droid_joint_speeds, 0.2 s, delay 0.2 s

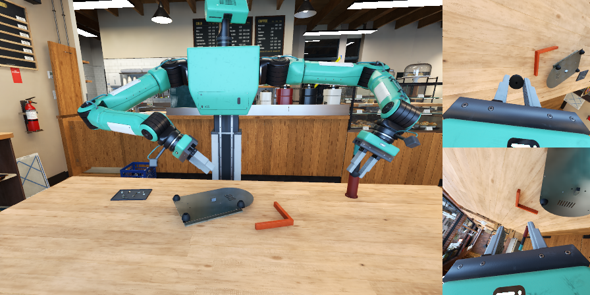R joints 54 42 -75 108 -88 45 -79, 512 -18 203, 0 77 -63, -78 -40 -48, 46. L joints 57 84 -78 101 113 -63 6, 461 457 185, 0 -48 -88, 0 -88 48, 27. Torso joints 733. Base. Camera 1146 82 431, -97 -9 -24, -9 100 -1

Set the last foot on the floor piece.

[-0.19, -0.04, 0.27, 0.03, 0.57, -0.19, 0.14, 0.58, 0.59, -0.14, -0.59, 0.15, 0.70, 0.22, -0.11, 0.86, -0.038, 0.000, 0.000, 0.00]
